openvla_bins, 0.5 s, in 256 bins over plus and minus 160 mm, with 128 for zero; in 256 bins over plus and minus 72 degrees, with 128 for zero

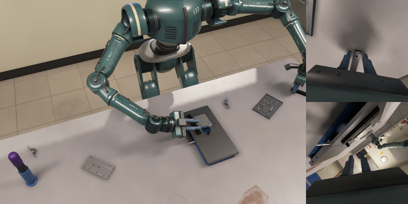R 194 101 1225, 92 4 39, -9 -95 31, 20. L 766 -71 1495, 0 66 75, 53 -63 56, 35. Base. Camera 1091, 0 -66 -75

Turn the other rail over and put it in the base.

90 71 103 205 132 134 47 128 128 128 128 128 128 4 128 128 128
